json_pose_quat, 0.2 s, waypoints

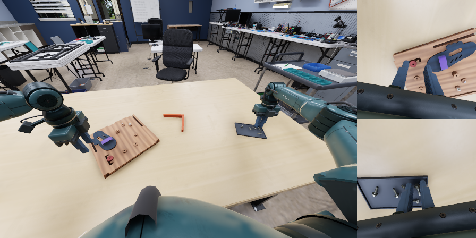R 487 -565 24, -15 4 -99, -20 -98 -1, 16. L 442 261 132, 0 0 -100, 100 -1 0, 32. Base. Head -12 42. Camera 112 -17 499, 73 -16 -67, -21 -98 0
{"right": {"position": [0.487, -0.565, 0.024], "rotation": [0.010, -0.992, 0.100, 0.077], "gripper": 0.016}, "left": {"position": [0.442, 0.261, 0.132], "rotation": [0.003, 0.709, 0.705, 0.000], "gripper": 0.032}, "base": [0.000, 0.000, 0.000], "head": [-0.211, 0.729]}

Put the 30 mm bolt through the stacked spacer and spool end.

{"right": {"position": [0.487, -0.566, 0.018], "rotation": [0.009, -0.992, 0.100, 0.076], "gripper": 0.015}, "left": {"position": [0.442, 0.260, 0.132], "rotation": [0.001, 0.711, 0.703, 0.000]}}
